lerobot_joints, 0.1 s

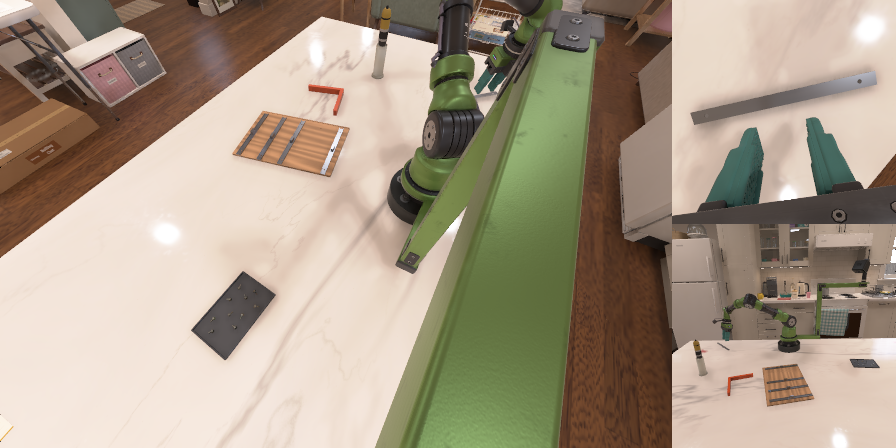R joints 58 56 -65 92 44 81 64, -42 -494 66, 14 -16 -98, -73 -68 0, 40. Camera 12 442 530, 24 -44 -87, -88 -48 0
{"j1.pos": 57.8, "j2.pos": 56.4, "j3.pos": -65.2, "j4.pos": 91.9, "j5.pos": 44.2, "j6.pos": 81.1, "j7.pos": 63.9, "grip.pos": 42}

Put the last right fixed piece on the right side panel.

{"j1.pos": 58.5, "j2.pos": 57.4, "j3.pos": -64.9, "j4.pos": 94.0, "j5.pos": 49.6, "j6.pos": 80.6, "j7.pos": 58.9, "grip.pos": 42}
